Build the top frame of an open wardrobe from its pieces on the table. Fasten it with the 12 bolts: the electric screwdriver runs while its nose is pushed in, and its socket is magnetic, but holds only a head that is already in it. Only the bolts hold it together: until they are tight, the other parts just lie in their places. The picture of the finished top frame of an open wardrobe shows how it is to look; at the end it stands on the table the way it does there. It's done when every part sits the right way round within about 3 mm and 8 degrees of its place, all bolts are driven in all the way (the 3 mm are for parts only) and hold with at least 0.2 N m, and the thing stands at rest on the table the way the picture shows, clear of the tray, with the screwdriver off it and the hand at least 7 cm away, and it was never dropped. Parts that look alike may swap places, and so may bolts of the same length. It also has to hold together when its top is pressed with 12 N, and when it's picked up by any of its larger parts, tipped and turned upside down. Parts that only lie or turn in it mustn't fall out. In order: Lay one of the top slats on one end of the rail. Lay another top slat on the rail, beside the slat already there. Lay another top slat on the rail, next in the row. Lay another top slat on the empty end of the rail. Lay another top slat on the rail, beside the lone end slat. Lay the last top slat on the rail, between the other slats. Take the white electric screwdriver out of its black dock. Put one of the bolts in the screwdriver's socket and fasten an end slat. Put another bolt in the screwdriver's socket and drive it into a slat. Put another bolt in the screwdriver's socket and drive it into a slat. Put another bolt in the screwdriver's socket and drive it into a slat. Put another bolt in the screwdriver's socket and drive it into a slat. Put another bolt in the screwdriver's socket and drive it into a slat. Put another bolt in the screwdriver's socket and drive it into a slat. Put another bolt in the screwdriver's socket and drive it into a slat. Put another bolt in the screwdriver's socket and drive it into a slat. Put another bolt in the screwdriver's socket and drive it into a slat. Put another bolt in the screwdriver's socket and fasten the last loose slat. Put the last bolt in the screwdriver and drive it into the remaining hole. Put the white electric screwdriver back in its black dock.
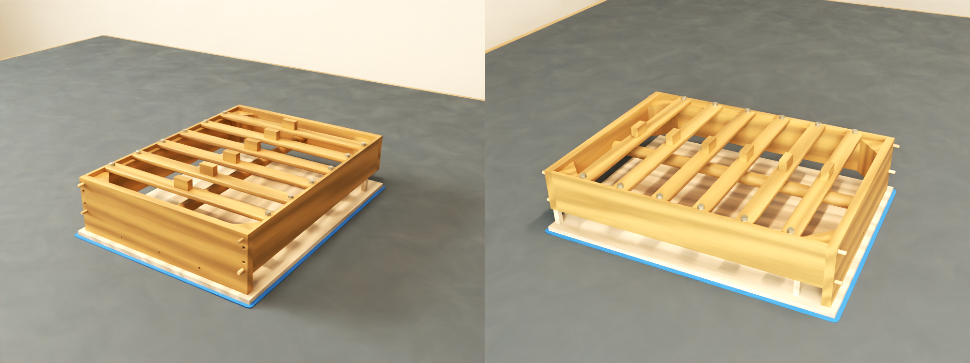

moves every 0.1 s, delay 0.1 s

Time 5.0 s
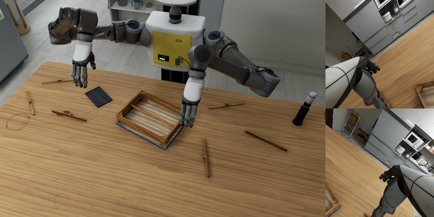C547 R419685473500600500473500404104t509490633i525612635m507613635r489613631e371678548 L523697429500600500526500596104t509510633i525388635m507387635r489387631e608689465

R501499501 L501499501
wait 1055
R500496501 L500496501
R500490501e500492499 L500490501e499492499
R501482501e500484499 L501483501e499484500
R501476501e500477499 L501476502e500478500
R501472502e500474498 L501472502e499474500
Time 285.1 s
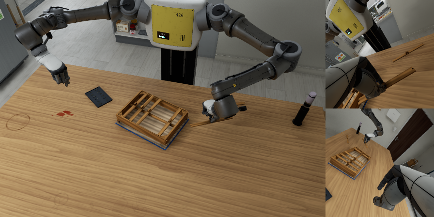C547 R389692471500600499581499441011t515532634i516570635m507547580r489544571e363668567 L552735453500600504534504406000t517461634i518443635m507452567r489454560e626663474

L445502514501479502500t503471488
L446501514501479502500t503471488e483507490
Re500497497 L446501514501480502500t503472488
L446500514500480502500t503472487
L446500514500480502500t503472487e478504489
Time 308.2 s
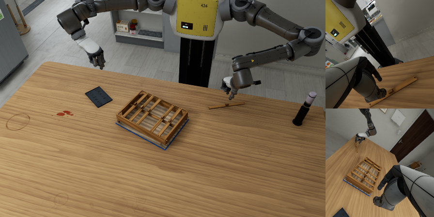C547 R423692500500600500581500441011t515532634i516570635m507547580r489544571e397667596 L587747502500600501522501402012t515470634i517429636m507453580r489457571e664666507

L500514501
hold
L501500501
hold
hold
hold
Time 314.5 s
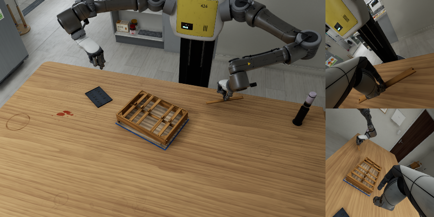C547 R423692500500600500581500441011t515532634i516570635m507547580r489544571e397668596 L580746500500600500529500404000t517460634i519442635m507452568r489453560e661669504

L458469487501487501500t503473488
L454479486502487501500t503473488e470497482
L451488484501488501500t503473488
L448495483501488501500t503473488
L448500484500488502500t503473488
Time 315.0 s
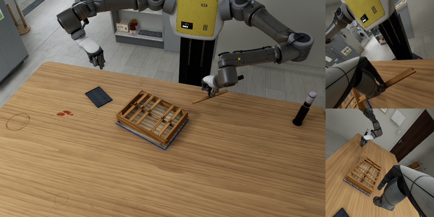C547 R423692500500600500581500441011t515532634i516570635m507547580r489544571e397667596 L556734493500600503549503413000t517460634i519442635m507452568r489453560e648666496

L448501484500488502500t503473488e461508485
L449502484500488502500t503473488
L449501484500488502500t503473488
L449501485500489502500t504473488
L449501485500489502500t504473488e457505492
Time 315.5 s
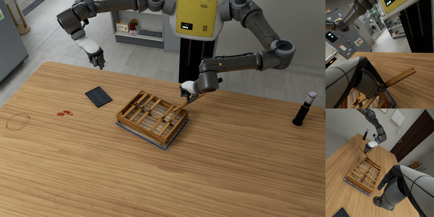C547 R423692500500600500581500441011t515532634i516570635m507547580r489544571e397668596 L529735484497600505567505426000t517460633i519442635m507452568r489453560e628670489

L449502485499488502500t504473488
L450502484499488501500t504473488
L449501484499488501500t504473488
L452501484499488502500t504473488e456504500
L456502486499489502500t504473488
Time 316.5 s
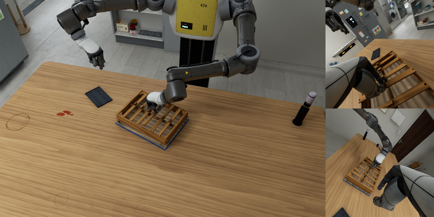C547 R423692500500600500581500441011t515532634i516570635m507547580r489544571e397667596 L489740472494600504585508448000t517460633i519442635m507452568r489453560e592675487

Lt504473488
Lt504473488
L501500501t504473488
Lt504473488
Lt504473488
Lt504473488
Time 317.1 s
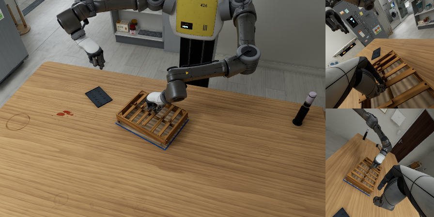C547 R423692500500600500581500441011t515532634i516570635m507547580r489544571e397667596 L489740472493600504585508449000t517460633i519442635m507452568r489453560e592676487

Lt504473488
Lt504473488
Lt504473488
Lt504473488
Lt504473488
Lt504473488
Lt504473488
Lt504473488
Lt504473488
Lt504473488
Lt504473488
Lt504473488
Lt504473488
Lt505473488i505528486
Lt505473488
Lt504473488
Lt505473488
Lt505473488
Lt504473488
Lt504473488
Lt504473488
Lt504473488
Lt504473488
Lt504473488
Lt504473488
Lt504473488
Lt504473488
Lt504473488
Lt504473488
Lt504473488
Lt504473488
Lt504473488
Lt504473488
L501501501501498499500t504473488
L501504501503496497500t504473488
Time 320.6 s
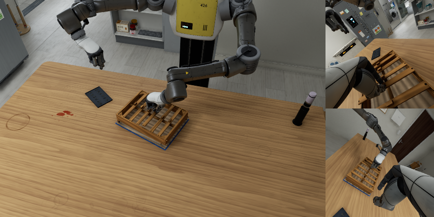C547 R423692500500600500581500441011t515532634i516570635m507547580r489544571e397667596 L489740472493600504586508449000t517460634i518442635m507452568r489453560e592676487

L500505501502496497500t504473488
L500504500t504473488
L500503499t504473488
Lt504473488
L501501500499500501500t504473488
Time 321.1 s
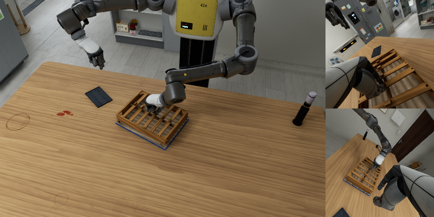C547 R423692500500600500581500441011t515532634i516570635m507547580r489544571e397667596 L489742471497600506588506453000t517460634i518442635m507452568r489453560e590676488

L501501500498500502500t504473488
L501502501497500502500t504473488
L502501501t504473488
L502501500t504473488e498499500
L501501501499500501500t504473488
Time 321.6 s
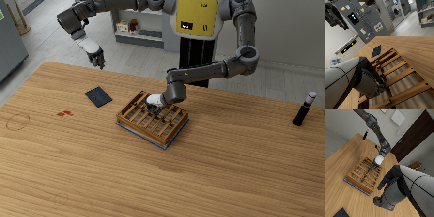C547 R423692500500600500581500441011t515532634i516570635m507547580r489544571e397667596 L489743471495600503588506452000t517460634i518442635m507452568r489453560e592677488

L501500501t504473488
Lt504473488
Lt504473488
Lt504473488
Lt504473488
Lt504473488
Lt504473488
Lt504473488
Lt503473488
Lt503473488
Lt503473488
Lt503473488
Lt503473488
Lt503473488
Lt503473488
Lt503473488
Lt503473488
Lt503473488
Lt503473488
Lt503473488
Lt503473488
Lt503473488
Lt503473488
Lt503473488
Lt503473488
Lt503473488
Lt503473488
Lt503473488
Lt503473488
Lt503473488
Lt503473488
Lt503473488
Lt503473488
Lt503473488
Lt503473488
Lt503473488
Lt503473488
Lt503473488
Lt503473488
Lt503473488
Lt503473488
L501500501500502500500t503473488
L501500501500503500500t503473488
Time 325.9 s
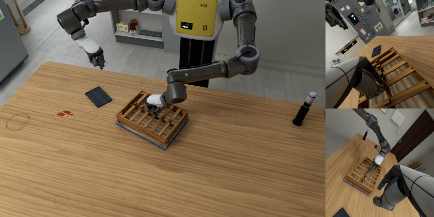C547 R423692500500600500581500441011t515532634i516570635m507547580r489544571e397667596 L489744471494600503588507452000t517460634i518443635m507452568r489453560e592676487

Lt502473488
Lt502473488
L501500501t502473488
Lt502473488
Lt502473488
Lt502473488
Lt502473488
Lt502473488
Lt502473488
Lt502473488
Lt502473488
Lt502473488
Lt502473488
Lt502473488
Lt502473488
Lt502473488
Lt502473488
Lt502473488
Lt502473488
Lt502473488
Lt502473488
Lt502473488
Lt502473488
Lt502473488
Lt502473488
Lt502473488
Lt502473488
Lt502473488
Lt502473488i506528485
Lt502473488
Lt502473488
Lt502473488
Lt501473488
Lt501473488
Lt501473488
Lt501473488
Lt501473488
Lt501473488
Lt501473488
Lt501473488
Lt501473488
Lt501473488
Lt501473488
Lt501473488
Lt501473488
L501500501500501500500t501473488
L501500501500502500500t501473488
Lt501473488
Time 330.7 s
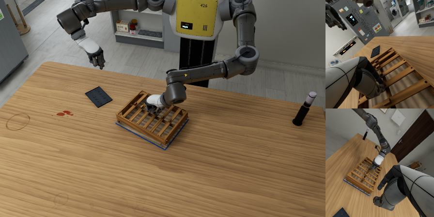C547 R423692500500600500581500441011t515532634i516570635m507547580r489544571e397667596 L489744472494600503586507450000t517460634i518443635m507452568r489453560e591677488

Lt501473488i505528486
Lt501473488
L501501501t501473488
L501502501t501473488
Lt501476490i504526487
L501502501t500489496i501512495
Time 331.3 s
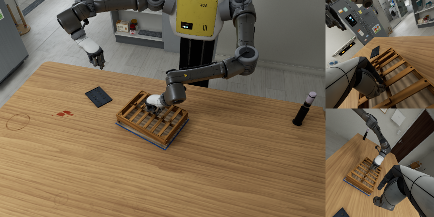C547 R423692500500600500581500441011t515532634i516570635m507547580r489544571e397667596 L489744472494600503586507449000t517460633i519443636m507452568r489453560e591677488

Lt500501500i500499500
hold
hold
Lt500499500
L502500501t500501500i500499500
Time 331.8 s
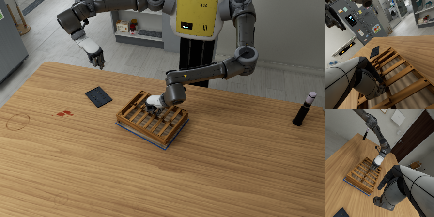C547 R423692500500600500581500441011t515532634i516570635m507547580r489544571e397667596 L489745471494600503586507449000t516462634i518441636m507452568r489453560e591678488

Lt499504500i499494500m500500501r500501501
Lt498509500i498488499m500500502r500502505
Lt499509500i498487499m500501508r500503507
Lt500504500i499494500m500501505r500502507
Lt500499500i499500500m500503505r500501506
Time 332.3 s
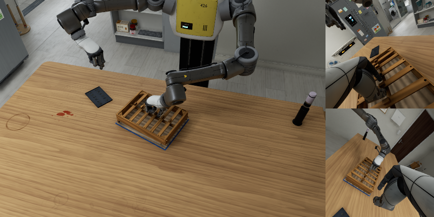C547 R423692500500600500581500441011t515532634i516570635m507547580r489544571e397667596 L489745471494600503586507449014t515471634i517428635m507453573r489456566e591678488

Lt501497500m500501504
Li500502500
hold
Lm499499502
hold
Lm500499502
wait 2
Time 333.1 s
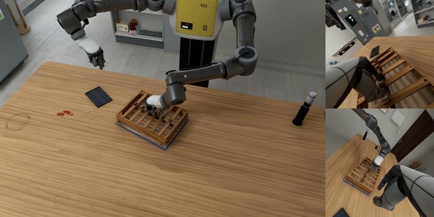C547 R423692500500600500581500441011t515532634i516570635m507547580r489544571e397667596 L489745471494600503586507449011t515468634i516430635m507453580r489456571e591678488

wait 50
L501497501
L501489501
L503480500t500503500i500497500
L508473500502498499500
L514469500505495498500e509482497
L522465500510491497500t499505500i499496500
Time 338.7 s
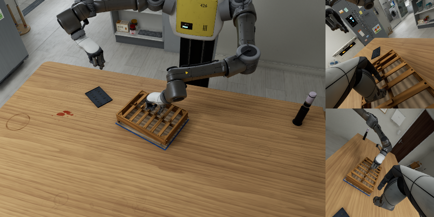C547 R423692500500600500581500441011t515532634i516570635m507547580r489544571e397667596 L490738471495600504586507450014t515470634i517428635m507453580r489456571e593674487

L529460498513488496500t500503500i500498500
L533459498515487495500t499505500i500495500
L534457498515487494500t500502500i500498500e526477499
Re501505495 L534457498515486494500t499504500i499495500
L534458498515486495500t500502500i500498500e526478502
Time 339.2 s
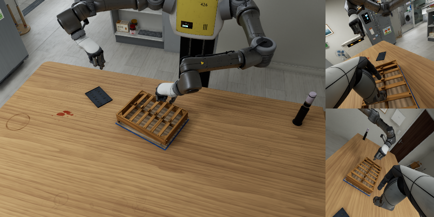C547 R423692500500600500581500441011t515532634i516570635m507547580r489544571e397666596 L504719471499597524595508469022t514476634i517423635m507453580r489456571e606663486

Re501506495 L537461498516486495500t499505500i500495500
L540461497516486495500t500502500i500499500
L544465498517486496500t499504500i500496500
L550474499518485497500t500502500i500498500
L552480497517485500500t499505500i500495500
